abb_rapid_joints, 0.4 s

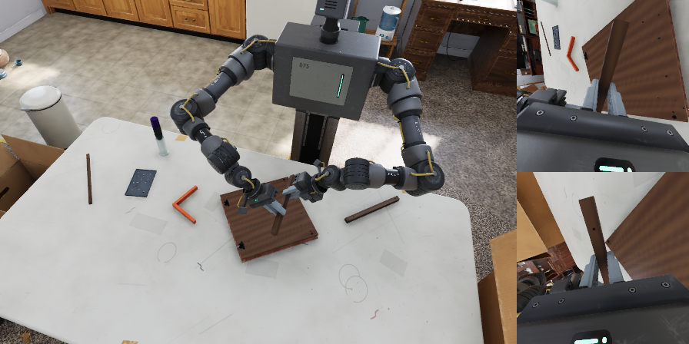R joints 74 28 -82 90 -51 10 -30, 555 -22 178, -1 72 -70, 0 -70 -72, 17. L joints 63 26 -68 108 -62 -7 158, 470 -12 178, 0 -70 -71, 0 71 -70, 17. Torso joints 753. Base. Camera 1205 92 1166, -62 -19 -76, -30 95 1
T_ROB_R: MoveAbsJ [74.1,28.0,-82.0,90.2,-51.0,9.7,-30.2], vmax, fine, tool0;
T_ROB_R: g_MoveTo 16.8;
T_ROB_L: MoveAbsJ [63.0,26.1,-68.2,107.7,-61.7,-7.4,158.4], vmax, fine, tool0;
T_ROB_L: g_MoveTo 17.0;
Set_torso [753.2];
Set_base [0.0,0.0,0.0];

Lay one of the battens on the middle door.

T_ROB_R: MoveAbsJ [74.1,28.0,-82.0,90.1,-50.9,9.8,-30.4], vmax, fine, tool0;
T_ROB_R: g_MoveTo 0.0;
T_ROB_L: MoveAbsJ [62.9,26.2,-68.2,107.7,-61.6,-7.4,158.4], vmax, fine, tool0;
T_ROB_L: g_MoveTo 40.0;
